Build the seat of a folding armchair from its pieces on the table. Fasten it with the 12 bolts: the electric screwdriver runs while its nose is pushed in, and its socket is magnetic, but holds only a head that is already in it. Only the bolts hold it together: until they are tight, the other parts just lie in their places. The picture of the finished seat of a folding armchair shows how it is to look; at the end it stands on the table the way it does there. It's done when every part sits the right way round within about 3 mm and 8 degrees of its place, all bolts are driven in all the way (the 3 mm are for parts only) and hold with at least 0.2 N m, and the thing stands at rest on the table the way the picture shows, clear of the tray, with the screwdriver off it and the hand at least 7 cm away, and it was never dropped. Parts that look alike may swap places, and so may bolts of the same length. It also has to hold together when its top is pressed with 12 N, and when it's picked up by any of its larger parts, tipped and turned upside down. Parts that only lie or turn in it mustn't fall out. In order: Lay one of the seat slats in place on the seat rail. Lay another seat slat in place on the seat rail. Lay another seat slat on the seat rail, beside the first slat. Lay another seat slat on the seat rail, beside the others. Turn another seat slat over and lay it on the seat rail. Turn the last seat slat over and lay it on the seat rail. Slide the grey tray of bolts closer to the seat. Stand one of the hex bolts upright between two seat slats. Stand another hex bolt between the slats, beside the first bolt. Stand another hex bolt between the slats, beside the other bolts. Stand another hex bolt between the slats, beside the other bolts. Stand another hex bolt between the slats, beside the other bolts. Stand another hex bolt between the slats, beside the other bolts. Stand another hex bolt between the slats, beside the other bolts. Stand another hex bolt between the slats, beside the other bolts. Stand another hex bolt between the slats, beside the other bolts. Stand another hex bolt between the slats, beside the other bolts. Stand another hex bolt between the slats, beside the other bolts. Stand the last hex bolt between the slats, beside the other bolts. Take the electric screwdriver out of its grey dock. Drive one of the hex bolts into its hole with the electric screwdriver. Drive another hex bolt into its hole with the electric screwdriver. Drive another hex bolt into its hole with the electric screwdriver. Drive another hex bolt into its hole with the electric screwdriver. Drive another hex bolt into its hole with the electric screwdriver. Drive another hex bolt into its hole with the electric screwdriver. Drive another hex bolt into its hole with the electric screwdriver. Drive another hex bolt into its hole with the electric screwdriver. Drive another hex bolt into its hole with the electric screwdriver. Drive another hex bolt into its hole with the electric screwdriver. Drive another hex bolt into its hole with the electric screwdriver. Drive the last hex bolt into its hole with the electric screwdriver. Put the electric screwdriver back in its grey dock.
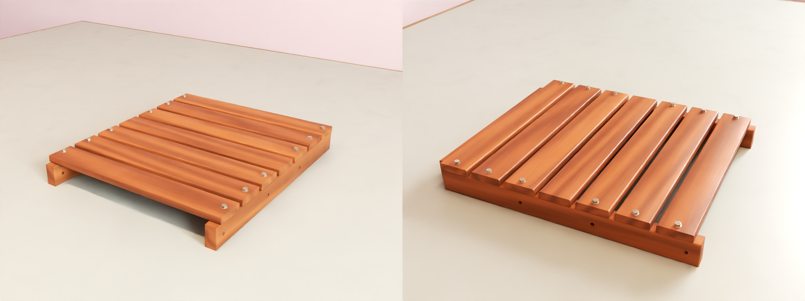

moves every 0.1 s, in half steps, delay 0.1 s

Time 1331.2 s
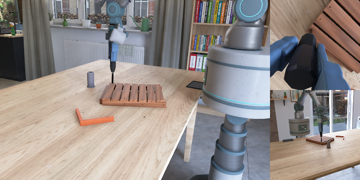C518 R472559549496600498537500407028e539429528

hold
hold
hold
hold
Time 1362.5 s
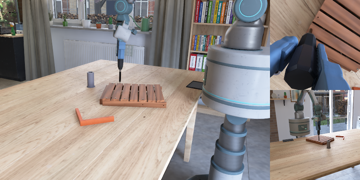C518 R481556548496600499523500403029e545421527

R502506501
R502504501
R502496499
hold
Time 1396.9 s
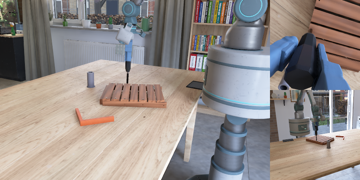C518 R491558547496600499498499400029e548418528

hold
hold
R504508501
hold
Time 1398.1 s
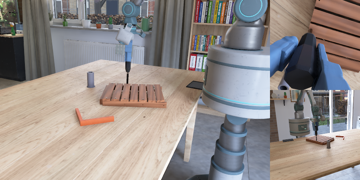C518 R491558547496600499498499400029e548419528

hold
hold
R504508501
hold
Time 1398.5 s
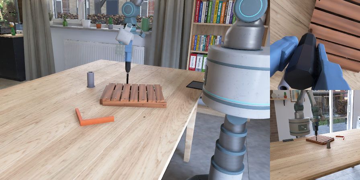C518 R491559547496600499498499400029e548419528

R502510501
hold
hold
R504508501
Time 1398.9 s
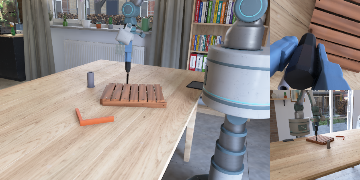C518 R491559547496600499498499400029e548419528

hold
hold
R502508501
hold
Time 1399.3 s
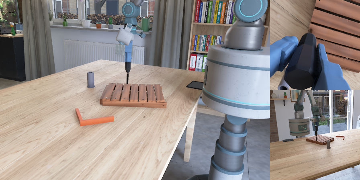C518 R491559547496600499498499400029e548419528

hold
R504508501
hold
R502510501
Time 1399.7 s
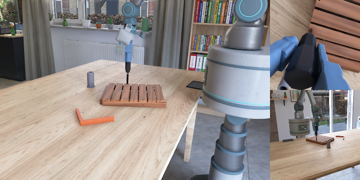C518 R491559547496600499498499400029e548419528

hold
R504508499
R504508499
hold
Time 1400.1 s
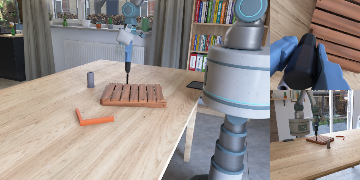C518 R491559547495600500498500400029e548419528

hold
hold
hold
hold
hold
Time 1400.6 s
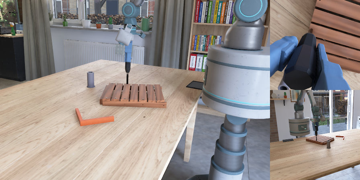C518 R491559547495600500498500400029e548419528

hold
hold
hold
R504506499
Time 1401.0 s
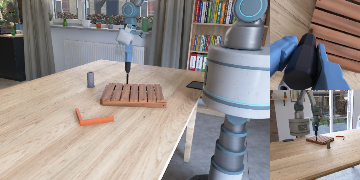C518 R491559547495600500498500400029e548419528

R504502499
R501496502499500498500
R491494510492500492500
R481496518486500484500
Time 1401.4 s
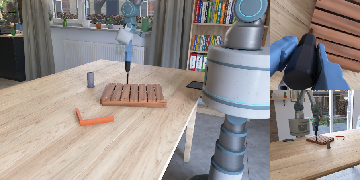C518 R490558548499600497498497400029e547420529

R470500525481500478500
R465502530478500475500
R467504530477500477500
R470506527479500480500
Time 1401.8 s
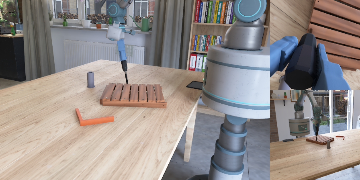C518 R483559554520596479496480402029e538437538

R475506524481500480500
R478502519484500483500
R487494509492500492500
R492484500
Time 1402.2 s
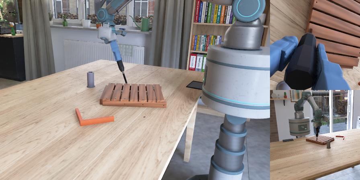C518 R477560558532589468493468405029e532454543

R490478497
R488482497500500500500
R494490498
hold
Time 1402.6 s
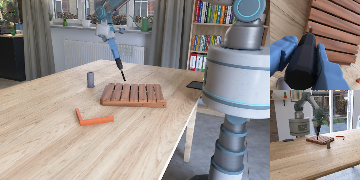C518 R475557558532589468493468405029e531454543

hold
R502496499
hold
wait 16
R507492496
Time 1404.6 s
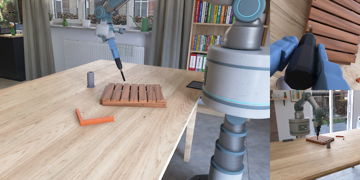C518 R475557558532589468493468405029e531455543

R517488490501496504500
R535486478503492511500
R553482467505488514500
R571482459505484518500
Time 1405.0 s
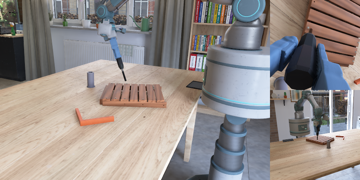C518 R480556555528591470498469405029e536441540

R581484454509480521500
R587486449509478521500
R589488448511476520500
R591490448511476520500
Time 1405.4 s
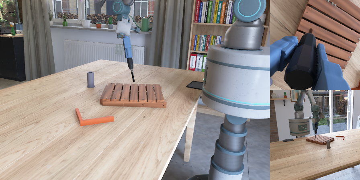C518 R498554545516597480517477404029e549419531

R591488446511476520500
R587488447512478518500
R580490451510480515500
R568494456509482513500
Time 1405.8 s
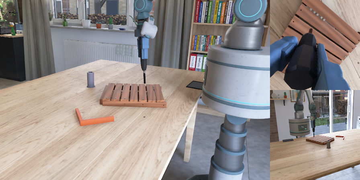C518 R517552533503600492536491407029e562405522

R557496466508486510500
R537498477506490508500
R520498487
R508498494500498500500
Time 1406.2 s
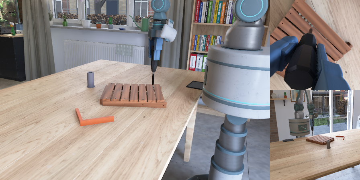C518 R527552527496600498545500411029e567401517

R504498499
hold
hold
hold
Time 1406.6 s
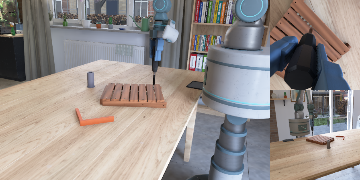C518 R527552527496600497545499411029e567401517

hold
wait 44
R503500503502494501500
R510508509502484501500
R512514509500480500500
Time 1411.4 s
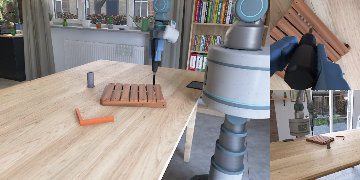C518 R528553528496600498550500414029e566402518

R507516506
R502512501
R502508499
R502502499
